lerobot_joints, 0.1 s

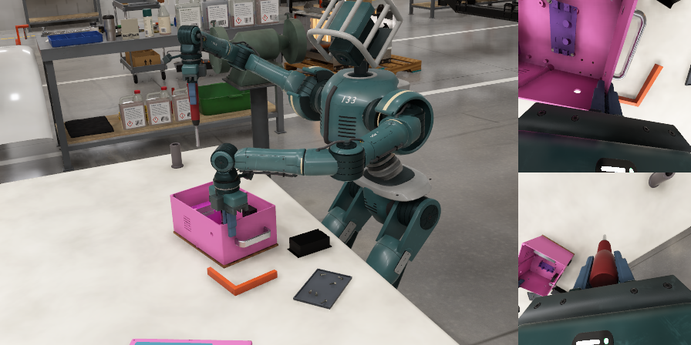R joints 132 64 -105 93 -71 112 64, 417 -379 327, 2 0 -100, -56 -83 -1, 34. L joints 88 22 -87 66 -92 91 -129, 574 131 101, 0 -1 -100, -13 99 -1, 4. Torso joints 299. Base. Camera 1201 1392 833, -46 -80 -38, -86 51 -5
{"right_j1.pos": 132.4, "right_j2.pos": 64.0, "right_j3.pos": -104.7, "right_j4.pos": 92.7, "right_j5.pos": -71.2, "right_j6.pos": 111.7, "right_j7.pos": 64.0, "right_grip.pos": 31, "left_j1.pos": 87.8, "left_j2.pos": 22.1, "left_j3.pos": -86.9, "left_j4.pos": 66.2, "left_j5.pos": -92.3, "left_j6.pos": 91.0, "left_j7.pos": -128.6, "left_grip.pos": 3, "t1.pos": 298.8, "forward.pos": 0.0, "left.pos": 0.0, "turn_left.pos": 0.0}

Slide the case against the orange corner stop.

{"right_j1.pos": 132.5, "right_j2.pos": 64.0, "right_j3.pos": -104.6, "right_j4.pos": 92.7, "right_j5.pos": -71.1, "right_j6.pos": 111.8, "right_j7.pos": 64.1, "right_grip.pos": 0, "left_j1.pos": 88.1, "left_j2.pos": 22.1, "left_j3.pos": -87.0, "left_j4.pos": 63.9, "left_j5.pos": -92.6, "left_j6.pos": 91.2, "left_j7.pos": -130.9, "left_grip.pos": 0, "t1.pos": 299.1, "forward.pos": 0.0, "left.pos": 0.0, "turn_left.pos": 0.0}
